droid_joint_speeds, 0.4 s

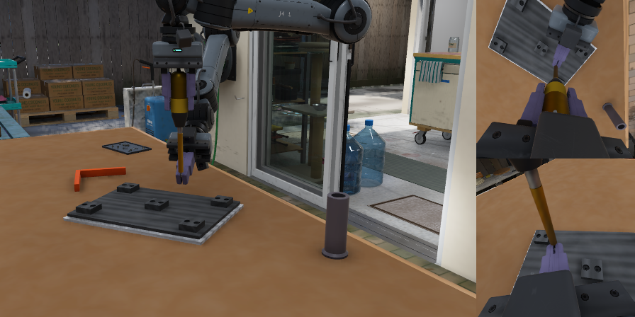R joints -8 7 -55 70 -5 4 -6, 250 156 90, 41 79 -44, 89 -46 0, 2. L joints -28 -6 -3 128 -34 -102 -75, 257 168 247, 0 0 -100, -95 32 0, 36. Torso joints 648. Base. Camera 517 1144 400, -36 -90 -26, -93 37 1

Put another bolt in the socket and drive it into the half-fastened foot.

[0.00, 0.00, 0.00, 0.00, 0.00, 0.00, 0.00, 0.85, 0.00, 0.00, 0.00, 0.00, 0.00, 0.00, 0.00, 0.73, 0.000, 0.000, 0.000, 0.000]
